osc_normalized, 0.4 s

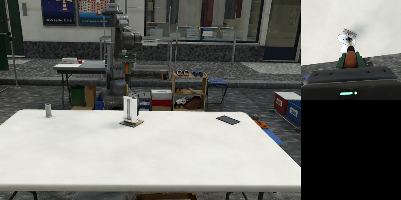R 519 -4 1130, -1 1 -100, -29 -96 0, 29. Base. Camera 2295 -313 1518, -92 25 -31, 25 97 2

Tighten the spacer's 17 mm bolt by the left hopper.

[0.000, 0.000, 0.000, 0.000, 0.000, 0.000, 1.00, 0.000, 0.000, 0.000]
